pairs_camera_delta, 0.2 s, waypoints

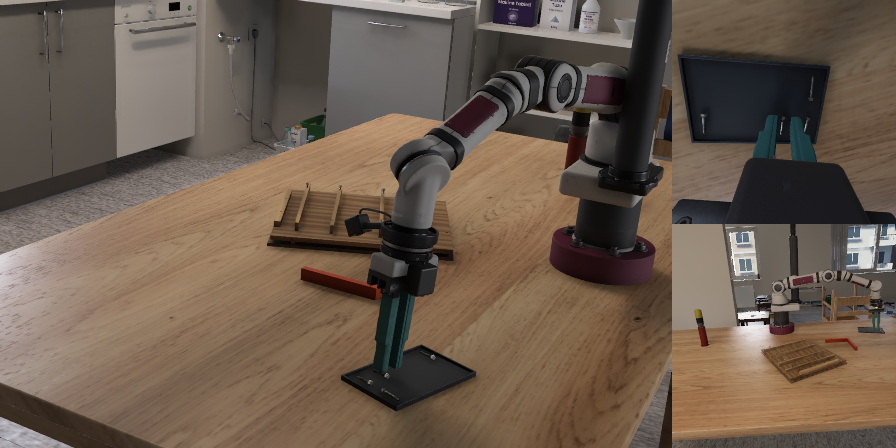R 65 168 1180, -14 96 26, -73 7 -68, 13. Camera 567, 6 -94 -32

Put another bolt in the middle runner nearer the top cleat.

position x=+0 y=+5 z=+0
